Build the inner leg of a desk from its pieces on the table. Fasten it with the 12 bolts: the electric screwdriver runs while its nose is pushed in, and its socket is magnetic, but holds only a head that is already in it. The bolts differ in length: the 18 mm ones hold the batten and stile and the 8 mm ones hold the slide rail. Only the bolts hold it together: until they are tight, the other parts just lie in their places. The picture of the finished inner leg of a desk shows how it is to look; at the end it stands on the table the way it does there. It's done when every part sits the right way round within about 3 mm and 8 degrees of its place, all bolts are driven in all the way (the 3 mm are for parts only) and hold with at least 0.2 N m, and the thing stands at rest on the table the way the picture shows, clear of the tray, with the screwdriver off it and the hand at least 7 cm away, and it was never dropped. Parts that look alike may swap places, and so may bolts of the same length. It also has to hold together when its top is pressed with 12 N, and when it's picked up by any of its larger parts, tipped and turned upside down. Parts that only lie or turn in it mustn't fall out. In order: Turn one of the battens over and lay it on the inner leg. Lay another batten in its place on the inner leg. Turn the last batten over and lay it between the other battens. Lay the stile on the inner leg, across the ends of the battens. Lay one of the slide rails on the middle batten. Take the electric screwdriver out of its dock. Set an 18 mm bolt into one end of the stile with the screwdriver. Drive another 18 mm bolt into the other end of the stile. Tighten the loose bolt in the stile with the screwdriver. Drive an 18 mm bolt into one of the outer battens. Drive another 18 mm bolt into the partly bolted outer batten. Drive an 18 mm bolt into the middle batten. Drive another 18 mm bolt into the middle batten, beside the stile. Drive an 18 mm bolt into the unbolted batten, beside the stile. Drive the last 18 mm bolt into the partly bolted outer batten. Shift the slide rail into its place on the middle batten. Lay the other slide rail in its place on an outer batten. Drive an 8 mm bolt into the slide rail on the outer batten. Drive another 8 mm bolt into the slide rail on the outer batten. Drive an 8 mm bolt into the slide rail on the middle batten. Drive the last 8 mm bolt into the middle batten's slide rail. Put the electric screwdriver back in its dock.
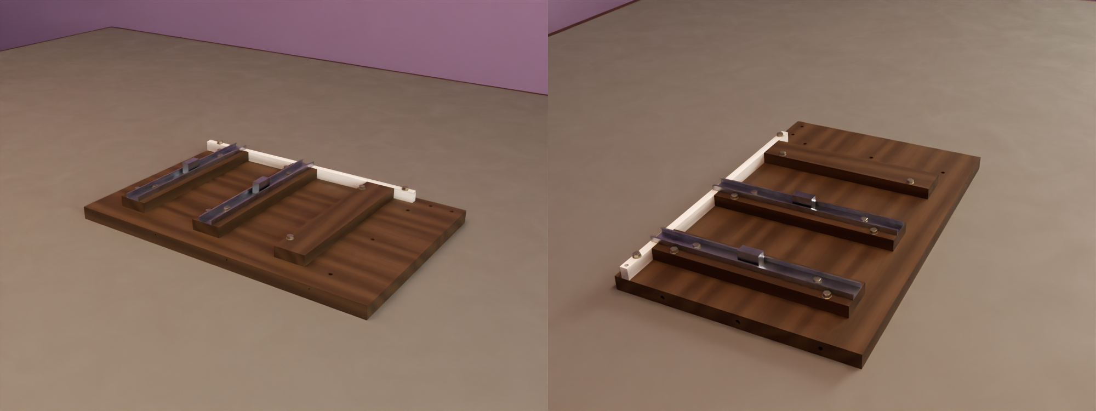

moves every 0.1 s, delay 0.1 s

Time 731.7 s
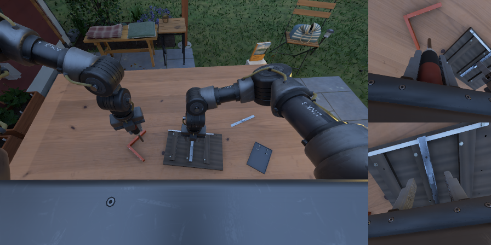C560 R512678318501600500600499491050e566582324 L449642314500600501594500535031e398540319 E500560

R499519491500500500493
R500516496500500500493
R500511498500500501493
R500505500500500501493
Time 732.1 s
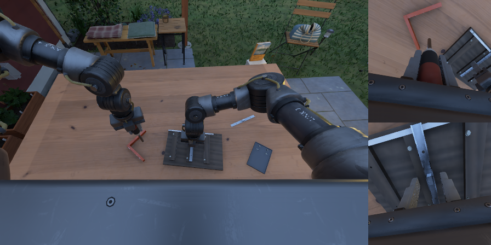C560 R511685314500600500600500490036e565588322 L449642314500600501594500535031e398540319 E500560

R500502500500500500495
R500500499
R500499499500500500493
hold
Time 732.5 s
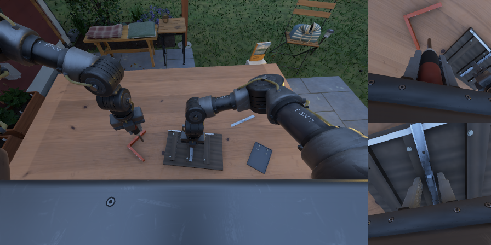C560 R511686314500600500600500490025e565589322 L449642314500600501594500535031e398540319 E500560

R500500500500500500493
hold
R500500499500500500493
hold
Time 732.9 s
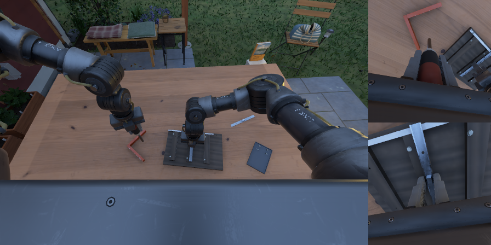C560 R511686314500600500599500490015e565589321 L449642314500600501594500535031e398540319 E500560

hold
hold
R501500500500500500494
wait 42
R499500500
R498500499500499500500
R497500499
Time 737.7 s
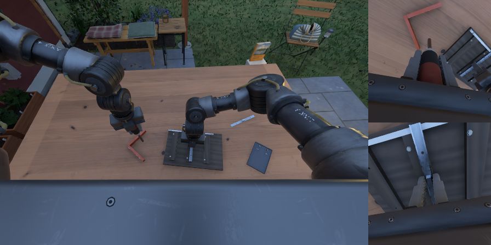C560 R511686314500600500599500490014e565589322 L449642314500600501594500535031e398540319 E500560

R497500499
R497500499
R497500499
R498500499500499500500
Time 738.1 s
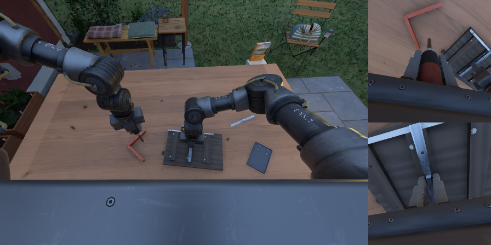C560 R510686314500600500600500491014e564590321 L449642314500600501594500535031e398540319 E500560

hold
hold
hold
hold
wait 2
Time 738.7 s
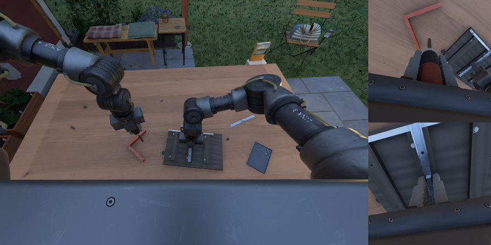C560 R510686314500600500600500491014e563590321 L449642314500600501594500535031e398540319 E500560

hold
hold
hold
hold
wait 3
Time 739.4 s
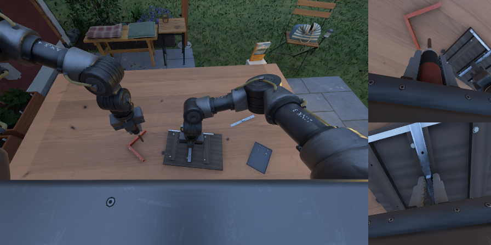C560 R510686314500600500600500491014e563590321 L449642314500600501594500535031e398540319 E500560

hold
hold
hold
hold
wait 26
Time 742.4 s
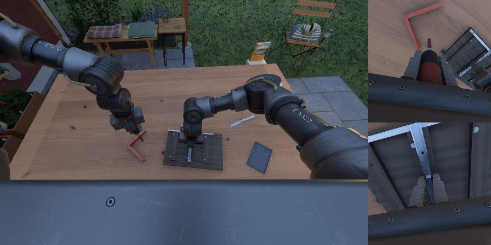C560 R510686314500600500600500491014e563590321 L449642314500600501594500535031e398540319 E500560

hold
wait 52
R500500499500500500515
R500500499500500500511
hold
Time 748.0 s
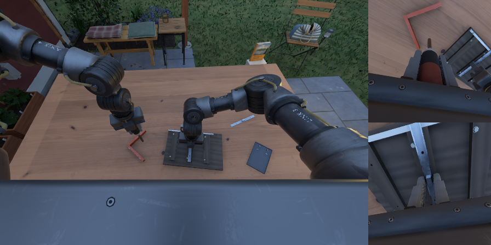C560 R510686314500600500600500491024e563590321 L449642314500600501594500535031e398540319 E500560

hold
hold
hold
R500499500
R500495500
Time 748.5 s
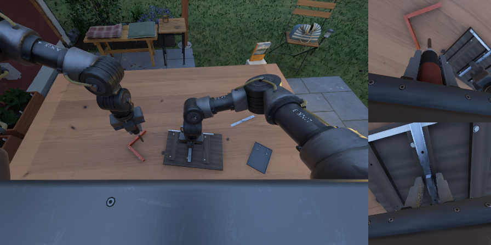C560 R510686314500600500600500491025e563590321 L449642314500600501594500535031e398540319 E500560

R501488500
R501481500
R500478501
R499483501
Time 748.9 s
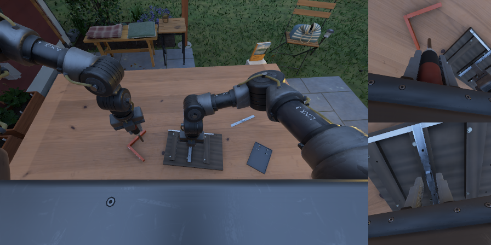C560 R510680314500600500600500491025e564587323 L449642314500600501594500535031e398540319 E500560

R499490500
R500495500
hold
hold
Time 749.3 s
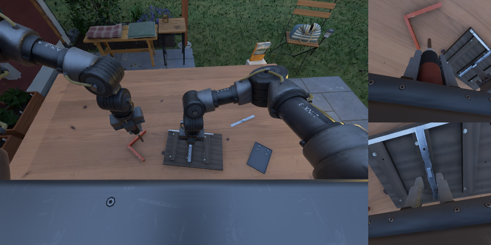C560 R510676314500600500600500491025e564584324 L449642314500600501594500535031e398540319 E500560

hold
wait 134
R502500501500498500505e501496501
R508500503500493500500
R516499507500487500500
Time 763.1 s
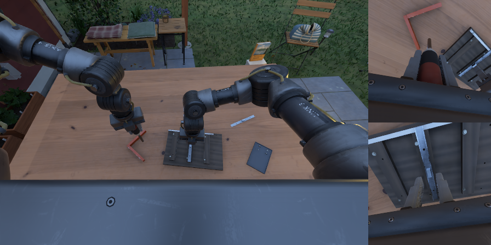C560 R510676314500600500600500494028e564583324 L449642314500600501594500535031e398540319 E500560

R523499510500482500500
R528499514500478500504
R532499516500474500500
R534498517500471500504
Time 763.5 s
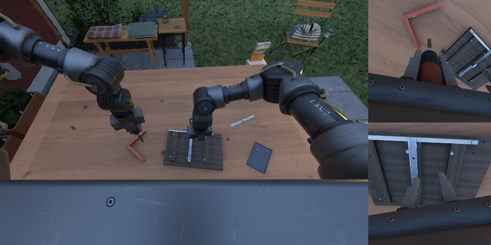C560 R520676319501600500597499523034e572580325 L449642314500600501594500535031e398540319 E500560

R535497518500470500500
R536497518500470500504
R535497518500470501500
R535498517500470500504e525484498
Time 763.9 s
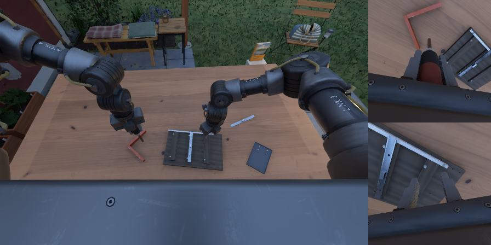C560 R536675327501600500578500562042e585574325 L449642314500600501594500535031e398540319 E500560

R535499517500471500500
R535498518500470500505
R534497518500470500500
R534496518500470500504
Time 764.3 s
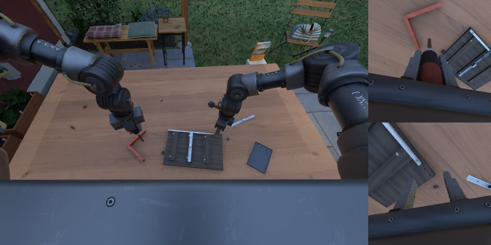C560 R551674335501600500543500590051e596567323 L449641314500600501594500535031e398539319 E500560

R535497518500471500500e522494492
R538497519500470500504
R538497518500470500500e522498490
R536497517500471500503
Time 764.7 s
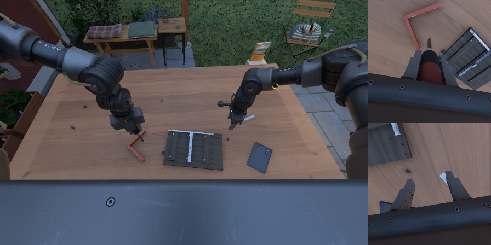C560 R566673343500600500500500600059e605563320 L449642314500600501594500535031e398540319 E500560

R532498515500474500500
R525498513500478500500
R520498510500483500500
R514499506500488500500
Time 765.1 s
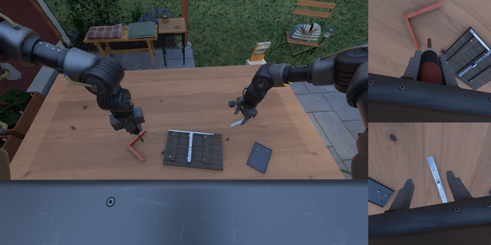C560 R579672349500600499465501594062e611562318 L449642314500600501594500535031e398540319 E500560

R507499503
R502500500501499500505
R500500500
hold
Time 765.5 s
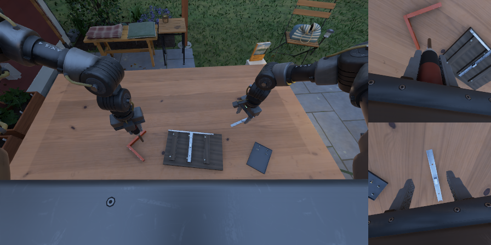C560 R582672351500600500458500591066e612561317 L449642314500600501594500535031e398540319 E500560

R500499500500500500497
hold
hold
hold
hold
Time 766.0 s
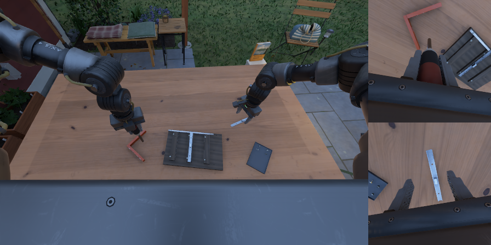C560 R582672351500600500458500591064e612561317 L449642314500600501594500535031e398540319 E500560

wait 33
R500500500500500500496
R501502501
R504506502500500500493
R509512505
R513518508500500500493
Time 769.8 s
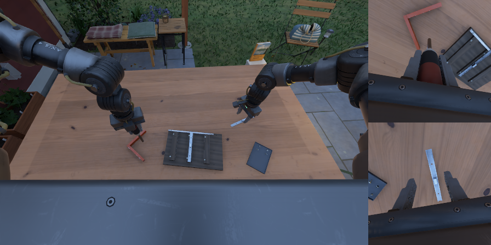C560 R583673351500600500458500591054e612561317 L449642314500600501594500535031e398540319 E500560

R517525510
R519529511500500500493
R517528509
R511524506500500499493
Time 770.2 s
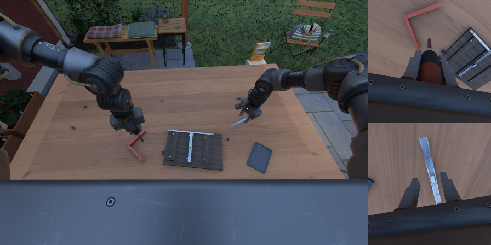C560 R589683355500600499458501591040e609569317 L449642314500600501594500535031e398540319 E500560

R505518504
R501512501
R500505500
hold
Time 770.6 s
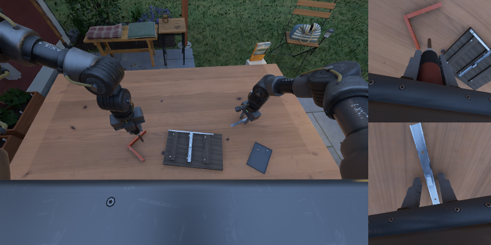C560 R592692357501600499458501591033e605576317 L449642314500600501594500535031e398540319 E500560

hold
R500500500500500500493
hold
hold
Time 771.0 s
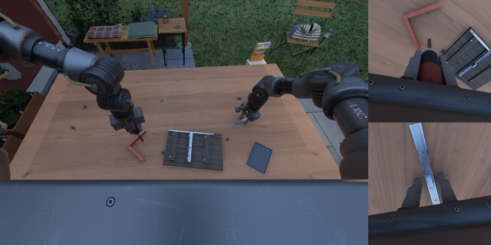C560 R592692357501600499458501591033e605577318 L449642314500600501594500535031e398540319 E500560

hold
R500499500500500500493
hold
R500500500501500500493
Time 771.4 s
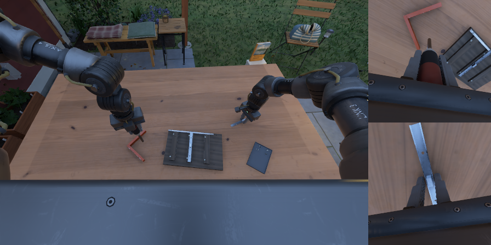C560 R592692357501600499458501591019e605577318 L449642314500600501594500535031e398540319 E500560

hold
R500500499500500500494
hold
hold
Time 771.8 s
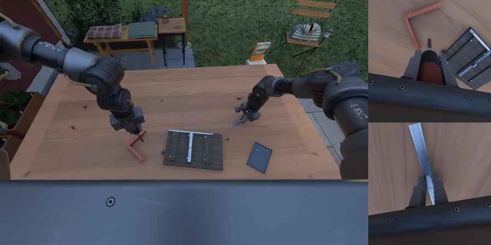C560 R592692357501600500458501591014e605577317 L449642314500600501594500535031e398540319 E500560

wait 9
R500498500
R500493500
R500485500
R498473499500501501500
R492466497500505501500
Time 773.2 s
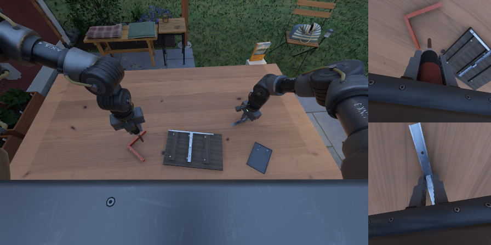C560 R592689357501600500458501591014e607574317 L449642314500600501594500535031e398540319 E500560

R478470491500513500500
R465480485499520500500
R457491483499524500500
R455498483499526500500
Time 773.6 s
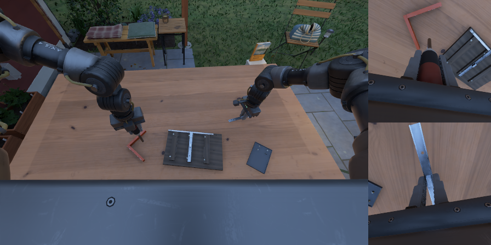C560 R583677354500600500474500597014e610566317 L449642314500600501594500535031e398540320 E500560

R454501483500527500500
R454500484500526500500
R454499482500526500500
R453499481500527500500
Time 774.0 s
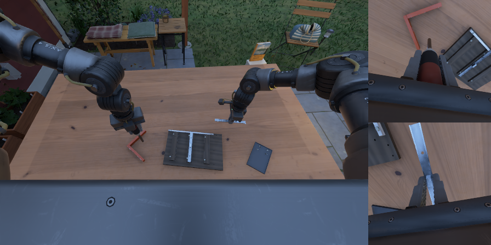C560 R564676347500600500513500599014e604570320 L449642314500600501594500535031e398540319 E500560

R453499481500527500500
R453500481499527500500
R453500481499527500500
R453500481500526500500
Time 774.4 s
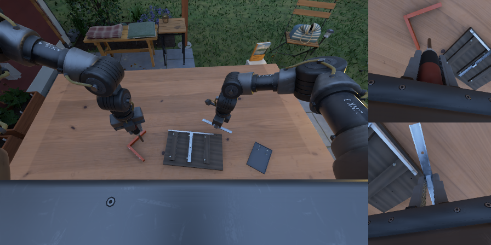C560 R544676338500600499551501586014e593576322 L449642314500600501594500535031e398540319 E500560

R453500481500526500500
R454500481500527500500
R454500481500527500500e460508502
R454499481501527500500e456500503
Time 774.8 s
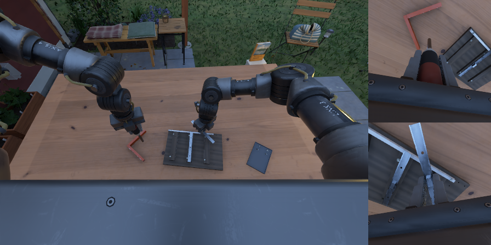C560 R524676330500600499580500560014e578582324 L449642314500600501594500535031e398540319 E500560

R455499482500527500500e456499501
R455500482500527500500e455499499
R454500482500527500500
R457502483500525500500e456501493
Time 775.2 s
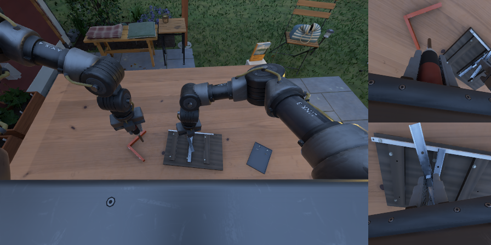C560 R504676322500600499597500523014e559582324 L449642314500600501594500535031e398540319 E500560

R466509486500520500500
R477516490501514500500e474509491
R489518494500507500500
R497513499500502501500
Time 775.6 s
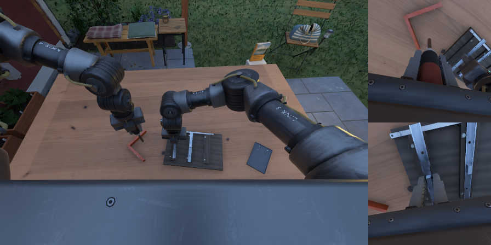C560 R489680316500600500600500493014e543585320 L449642314500600501594500535031e399540319 E500560

hold
hold
hold
R500500500
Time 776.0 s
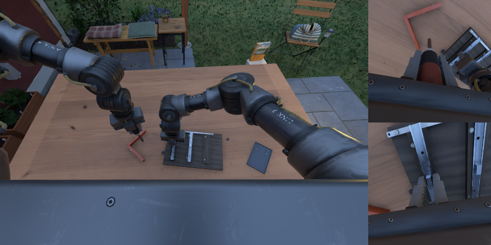C560 R488683316500600500600500491014e542587319 L449642314500600501594500535031e398540319 E500560

hold
hold
hold
hold
hold
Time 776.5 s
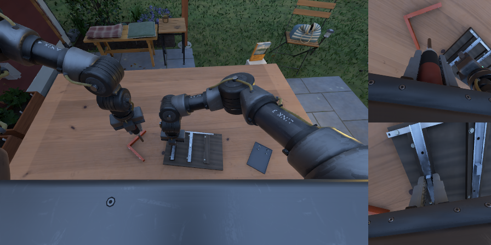C560 R488683316500600500600500491014e542587319 L449642314500600501594500535031e398540319 E500560

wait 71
R500503499500501499500
R499506499
R498507499
R498505499
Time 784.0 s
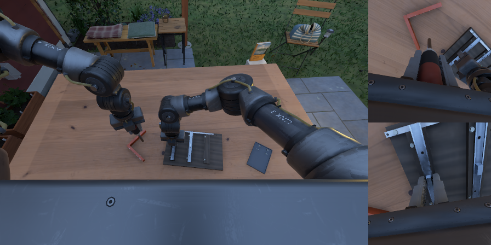C560 R488685316501600499600499490014e541588318 L449642314500600501594500535031e398540319 E500560

hold
hold
hold
hold
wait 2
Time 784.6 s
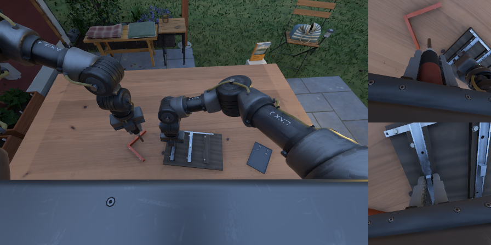C560 R487686316501600500600499491014e540588318 L449642314500600501594500535031e398540319 E500560

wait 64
R500501500
hold
hold
hold
hold
hold
hold
hold
hold
hold
hold
hold
hold
hold
hold
hold
hold
hold
hold
hold
hold
hold
hold
hold
hold
hold
hold
hold
hold
hold
hold
hold
hold
hold
hold
hold
hold
hold
hold
hold
hold
hold
hold
hold
hold
hold
hold
hold
hold
hold
hold
hold
hold
hold
hold
hold
hold
hold
hold
hold
hold
hold
hold
hold
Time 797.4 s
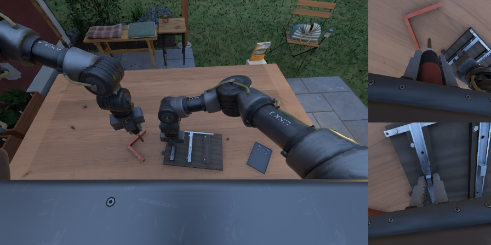C560 R487686316501600500600499491014e540588318 L449642314500600501594500535031e398540319 E500560

hold
hold
hold
hold
hold
hold
hold
R500501501
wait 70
R500501500500500500515
R500501500500500500511
hold
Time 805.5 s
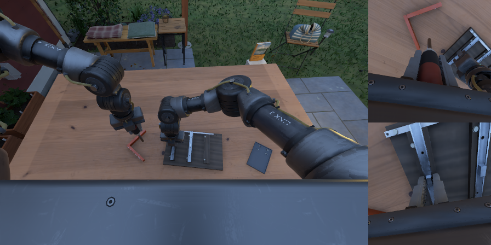C560 R487686316501600500600499491017e540588318 L449642314500600501594500535031e398540319 E500560

hold
R501500500
R501497500
R500492500
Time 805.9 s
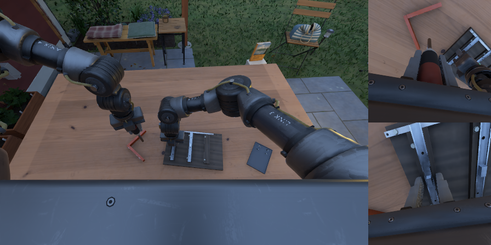C560 R487686316501600499600499491025e540588318 L449642314500600501594500535031e398540319 E500560

R500486500
R500480499
R500480500
R500485500
